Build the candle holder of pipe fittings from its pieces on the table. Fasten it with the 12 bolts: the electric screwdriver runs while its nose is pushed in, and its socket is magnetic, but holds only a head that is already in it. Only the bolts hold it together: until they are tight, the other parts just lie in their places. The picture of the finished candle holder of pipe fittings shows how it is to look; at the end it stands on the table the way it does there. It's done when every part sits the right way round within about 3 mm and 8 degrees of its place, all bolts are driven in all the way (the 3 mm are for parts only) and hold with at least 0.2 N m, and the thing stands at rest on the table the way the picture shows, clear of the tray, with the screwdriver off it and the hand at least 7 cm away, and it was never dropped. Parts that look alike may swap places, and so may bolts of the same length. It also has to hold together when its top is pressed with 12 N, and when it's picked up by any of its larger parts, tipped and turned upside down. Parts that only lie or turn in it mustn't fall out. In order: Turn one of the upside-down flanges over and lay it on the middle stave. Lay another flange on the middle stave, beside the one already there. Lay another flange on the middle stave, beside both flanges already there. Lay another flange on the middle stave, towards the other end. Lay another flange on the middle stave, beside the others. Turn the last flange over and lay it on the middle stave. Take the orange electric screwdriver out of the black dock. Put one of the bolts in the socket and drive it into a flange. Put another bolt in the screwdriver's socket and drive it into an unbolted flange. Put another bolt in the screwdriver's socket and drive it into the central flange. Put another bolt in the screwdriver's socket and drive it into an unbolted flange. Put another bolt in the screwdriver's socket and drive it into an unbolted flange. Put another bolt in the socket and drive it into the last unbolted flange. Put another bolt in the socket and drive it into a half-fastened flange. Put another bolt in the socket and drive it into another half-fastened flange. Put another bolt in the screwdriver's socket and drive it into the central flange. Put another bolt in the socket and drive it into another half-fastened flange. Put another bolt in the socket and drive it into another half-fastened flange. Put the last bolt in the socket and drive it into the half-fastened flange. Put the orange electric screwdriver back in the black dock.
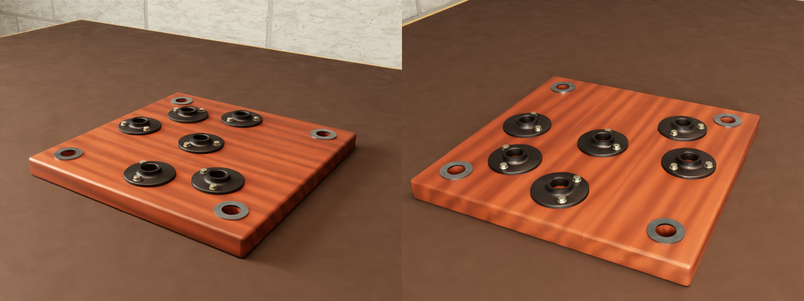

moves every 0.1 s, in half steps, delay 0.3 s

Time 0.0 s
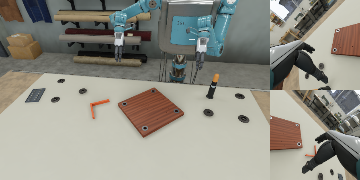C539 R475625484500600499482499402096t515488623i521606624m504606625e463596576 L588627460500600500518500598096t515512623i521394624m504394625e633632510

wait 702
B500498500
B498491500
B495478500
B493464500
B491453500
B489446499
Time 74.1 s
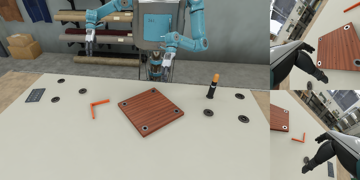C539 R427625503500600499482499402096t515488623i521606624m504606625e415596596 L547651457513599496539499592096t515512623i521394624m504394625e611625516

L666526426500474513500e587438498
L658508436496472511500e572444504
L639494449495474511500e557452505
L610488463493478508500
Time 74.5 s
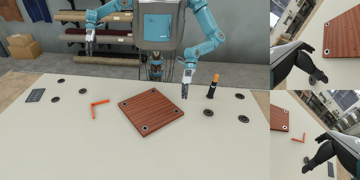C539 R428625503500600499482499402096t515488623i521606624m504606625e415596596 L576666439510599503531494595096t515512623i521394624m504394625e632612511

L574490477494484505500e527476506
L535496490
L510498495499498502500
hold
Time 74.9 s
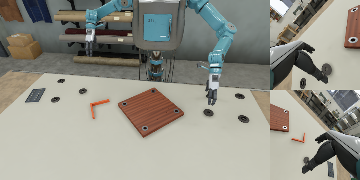C539 R428625503500600499482499402096t515488623i521606624m504606625e415596596 L605666427501600501513499599096t515512623i521394624m504394625e645602512

hold
hold
hold
hold
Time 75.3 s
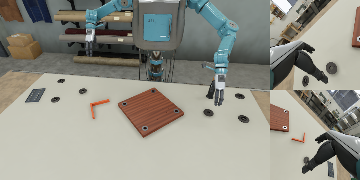C539 R428625503500600499482499402096t515488623i521606624m504606625e415596596 L610665426499600500510500600096t515512623i521394624m504394625e646601512

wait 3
R498502499
R487506494
R469514484498502499500e506516494
R451524474496504499500e512530489
R438536470496504499500e517536484
R428550469496504499500e519540481
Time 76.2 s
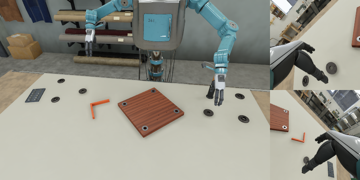C539 R426626503500600499482499402096t515488623i521606624m504606625e415596595 L610665426500600500510500600096t515512623i521394624m504394625e646601512

R424562468496504499500e522542476
R428576469e527544468
R436584472e528542465
R449588476501500503500e528540463
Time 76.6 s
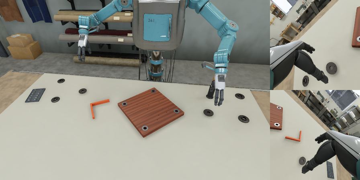C539 R414633497501600497479497402096t515488623i521606624m504606625e418603592 L610665426500600500510500600096t515512623i521394624m504394625e646601512

R462586480503498503500e526536462
R476576484503496503500
R485562487501496503500e519520472
R492544491501496503500
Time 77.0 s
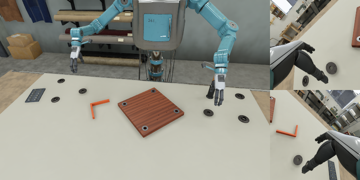C539 R400650491502600497478497403096t515488623i521606624m504606625e423611584 L610665426500600500510500600096t515512623i521394624m504394625e646601512

R499526496
hold
hold
hold
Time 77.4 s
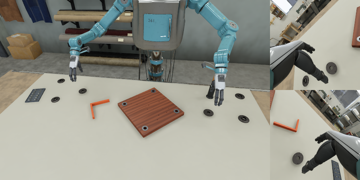C539 R396664488500600499481499402096t515488623i521606624m504606625e427616578 L610665426500600500509500600096t515512623i521394624m504394625e646601512

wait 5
L500498500
R498498499e500508500
hold
Re495514503 Le508510500
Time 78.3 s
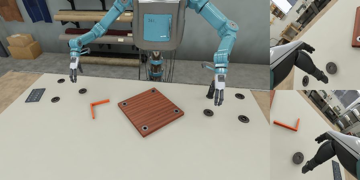C539 R396665488500600499481499402096t515488623i521606624m504606625e427616577 L610665426500600500510500600096t515512623i521394624m504394625e646601512

hold
Re492518504 Le511514499
Re491520503 L501496498e511516497
Re491524503 Le513520498
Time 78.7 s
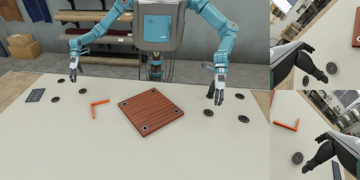C539 R396665488500600499481499402096t515488623i521606624m504606625e427618577 L610665426500600500509500600096t515512623i521394624m504394625e647602512

R500496500e489522503 L500496500e511518497
Re489524503 Le511520497
R500498500e489524501 Le511522497
Re487526500 Le512524495
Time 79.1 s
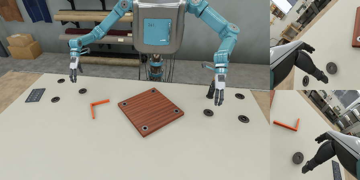C539 R396665488500600499481499402096t515488623i521606624m504606625e425622578 L610665425500600500510500600096t515512623i521394624m504394625e649605511

Re485528500 Le512524495
Re485528500 Le513526493
Re486528498 Le513526493
Re486530498 Le511528493
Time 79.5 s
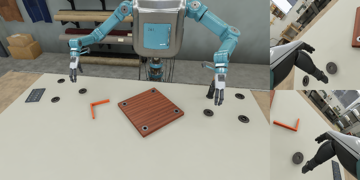C539 R396665488500600499481499402096t515488623i521606624m504606625e423627579 L610665426500600500509500600096t515512623i521394624m504394625e652610511

Re487528496 Le511528493
Re487528496 Le509530492
Re485528495 Le509528490
Re485530493 Le509530490
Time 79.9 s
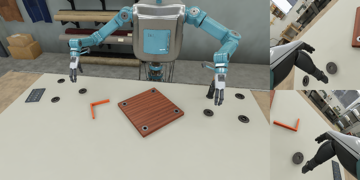C539 R396665488500600499481499402096t515488623i521606624m504606625e420633578 L610665426500600500510500600096t515512623i521394624m504394625e655616510

Re485530493 Le509530490
Re486528491 Le507530490
Re486526491 Le507528490
Re486526491 Le505528489
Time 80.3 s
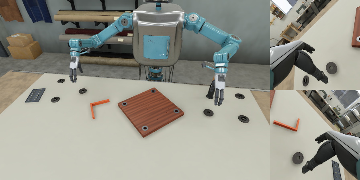C539 R396665488500600499481499402096t515488623i521606624m504606625e417640577 L610665426500600500510500600096t515512623i521394624m504394625e657622508

Re488526490 Le505528489
Re488524490 Le504526489
R500502500e490522491 Le504524489
Re490520491 L500502500e503524490
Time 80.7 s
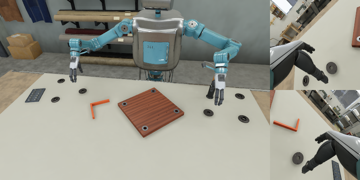C539 R396665488500600499481499402096t515488623i521606624m504606625e414646576 L610665426500600500510500600096t515512623i521394624m504394625e658628506

Re492518491 Le501524490
Re492516491 Le501522490
Re492514491
R500502500 L500502500
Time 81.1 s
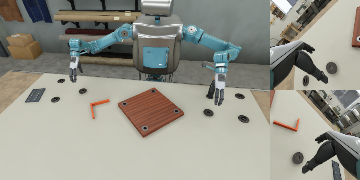C539 R396665488500600499481499402096t515488623i521606624m504606625e412651574 L610665426500600500510500600096t515512623i521394624m504394625e659634504

Re495512494 Le500514492
hold
hold
Re497506495 L501500498e499508496
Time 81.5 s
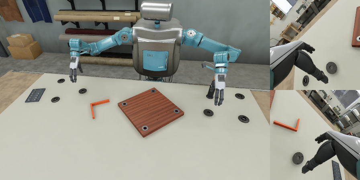C539 R396665488500600499481499402096t515488623i521606624m504606625e410654572 L610665426500600500510500600096t515512623i521394624m504394625e659638502

hold
hold
hold
hold
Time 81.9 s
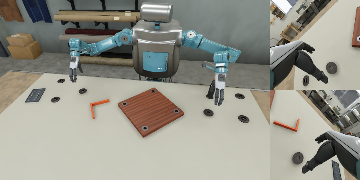C539 R396664488500600498481499402096t515488623i521606624m504606625e410655571 L610665426500600500510500600096t515512623i521394624m504394625e659639501

hold
hold
R500502500
hold
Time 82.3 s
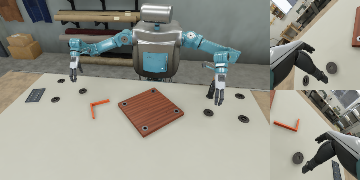C539 R396664488500600499481499402096t515488623i521606624m504606625e410656571 L610665426500600500510500600096t515512623i521394624m504394625e659640501

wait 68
Ri499500500m500490500
Ri497500500m500466493
Ri495500500m501445471
Ri495500500m502450457
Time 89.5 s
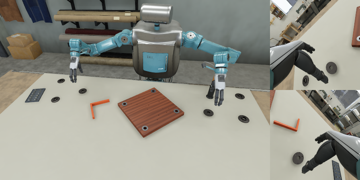C539 R396665488500600499481499402096t515488623i521606624m504606625e410656571 L610665426500600500510500600096t515512623i521394624m504394625e659640501

Rm502471460
hold
hold
Rm500499495
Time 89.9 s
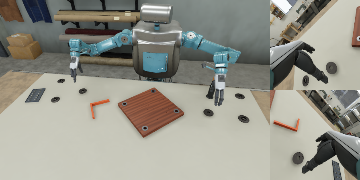C539 R396665488500600499481499402074t515488623i516605624m505548592e410656571 L610665426500600500510500600096t515512623i521394624m504394625e659640501

Rm500500496
hold
hold
hold
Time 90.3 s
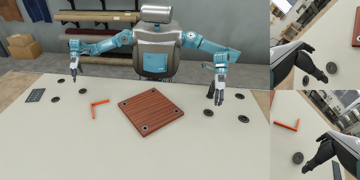C539 R396665488500600499481499402072t515488623i515605624m506543576e410656571 L610665426500600500510500600096t515512623i521394624m504394625e659640501

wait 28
R500502500
R500508500501502498500
R498522499498506493500t500504501i500490501
R496544501496510486500t500510502i500485502
R496566501496514480500t500511501i500489501
R496582501495518475500t500513500i500494500
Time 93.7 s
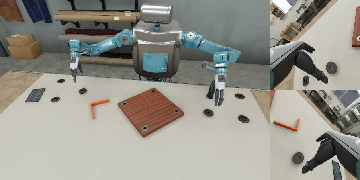C539 R396666488501600499481499402072t515488623i515605624m506544574e410656571 L610665426500600500510500600096t515512623i521394624m504394625e659640501

R496582501494518477500t500506501i500493501m500500499
R497568501495512484500t500519501i501477500m500500497
R500548500497508491500t501533497i502465495
R500526500499504496500t502533496i503469494m500500497
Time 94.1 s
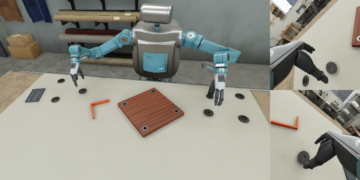C539 R396678488514599495471499404053t515500625i515592625m506544574e415666573 L610665426500600500510500600096t515512623i521394624m504394625e659640501

R500510500t500489499i499518500m500500502
hold
R500502500m500500502
Rm500500501
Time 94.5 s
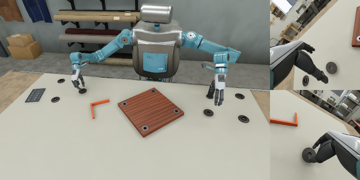C539 R396689488522597491465500407008t516529624i517560622m506544571e419672574 L610665426500600500510500600096t515512623i521394624m504394625e659640501

hold
hold
hold
Rt500497500i500503500
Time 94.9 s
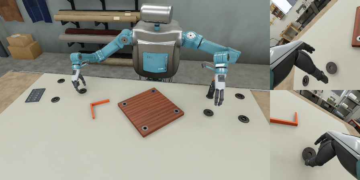C539 R396690488522597491465500406046t515506625i515589625m506544574e420672574 L610665426500600500510500600096t515512623i521394624m504394625e659640501

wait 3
Rt500502500i500498500
Rt500506500i500493500
Rt501518500i501482500m500500497
Rt501530497i502470497
Rt500496500i500505500m500500501
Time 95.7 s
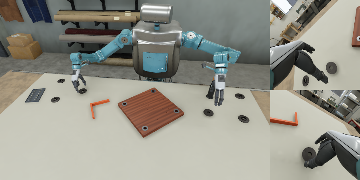C539 R396690488522597491465500406050t515503625i515591625m506544574e420672574 L610665426500600500510500600096t515512623i521394624m504394625e659640501

hold
Rm500500502
Rm500500501
hold
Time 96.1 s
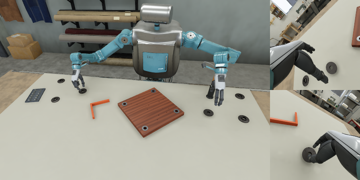C539 R396690488522597491465500406027t516518625i516576626m506544573e420672574 L610665426500600500510500600096t515512623i521394624m504394625e659640501

hold
hold
hold
hold
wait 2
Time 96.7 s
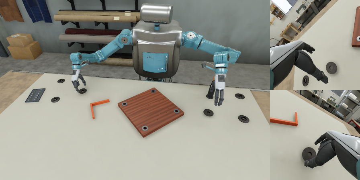C539 R396690488522597491465500406048t515504625i515589626m506544574e420672574 L610665426500600500510500600096t515512623i521394624m504394625e659640501

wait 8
R498500499499500497500
R497500501497500495500
R497504501497500491500
R497510503494500479500
R495516503489500469500
R493520502487500462500
R493520502487502462500
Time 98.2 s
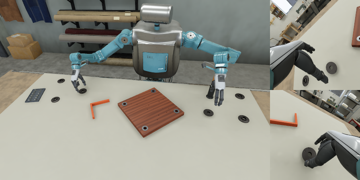C539 R395690488526596490465499406048t515504625i515589626m506544574e420673574 L610665426500600500510500600096t515512623i521394624m504394625e659640501

R493522502489502469500
R495520503492500479500
R497516501495500488500
R500514500
